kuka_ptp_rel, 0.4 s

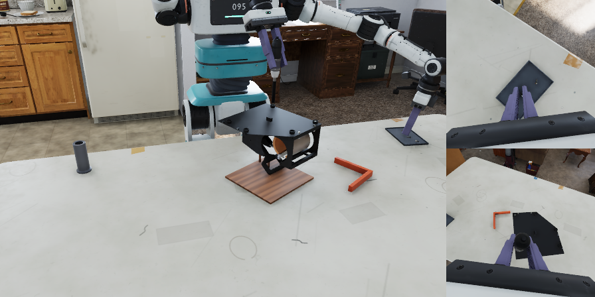R joints 140 7 -114 114 97 -55 89, 434 48 337, 52 15 -84, 27 -96 0, 30. L joints 51 68 -64 51 90 -82 -157, 389 605 30, -13 -12 -98, -68 73 0, 11. Torso joints 386. Base. Camera 1528 -378 659, -86 20 -47, 23 97 0

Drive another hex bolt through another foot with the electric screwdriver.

R: PTP_REL {A1 -0.18, A2 -0.12, A3 -0.25, A4 0.31, A5 -0.54, A6 0.25, A7 0.56}
R: GRIP(0.9)
